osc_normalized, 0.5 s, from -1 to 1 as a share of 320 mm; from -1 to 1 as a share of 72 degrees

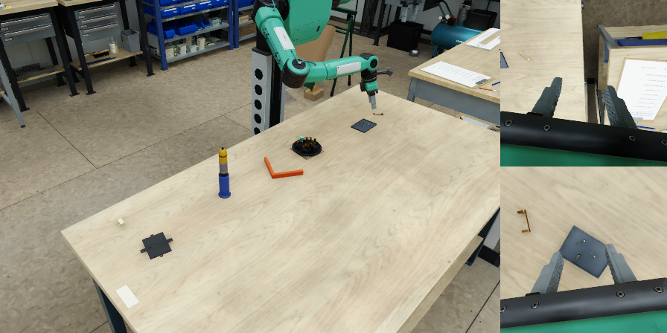R 567 -6 128, 21 20 -96, 68 -73 0, 58. L 441 422 412, 9 -2 -100, 21 98 -1, 58. Base. Camera 1386 -1565 960, -59 55 -59, 68 73 0

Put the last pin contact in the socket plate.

[-0.022, 0.172, -0.012, 0.151, -0.092, 0.387, -0.05, 0.000, 0.000, 0.000, 0.000, 0.000, 0.000, -0.05, 0.000, 0.000, 0.000]
